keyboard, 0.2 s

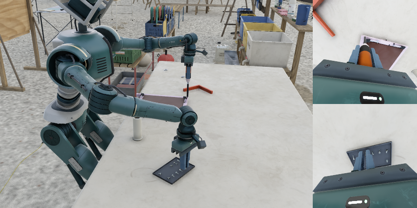R 112 699 996, 0 100 0, -67 0 -74, 8. L 186 576 1688, 0 100 0, -17 0 -99, 30. Base. Camera 738, 0 41 91, 100 -1 0

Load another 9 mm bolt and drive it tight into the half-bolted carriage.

L> a1 x30
